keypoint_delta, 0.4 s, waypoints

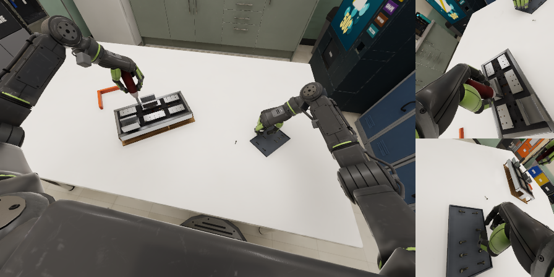R 238 540 391, -5 100 0, -99 -5 -9, 6, tips 18 32 107, 18 62 108, 7 44 74, -10 40 66, -21 39 59. L -279 378 484, -4 100 -1, -84 -4 -53, 26, tips 15 -23 124, 23 -64 125, 6 -65 124, -10 -43 56, -22 -42 51. Base. Head 12 56. Camera 557, 0 83 56, 100 0 0

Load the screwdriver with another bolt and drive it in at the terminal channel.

R501520495t500500500i500500500m500500500r500500500l500500500 L500503500512501508486500492t499486497i499507498m500507497r500500500l500500500 B500500500
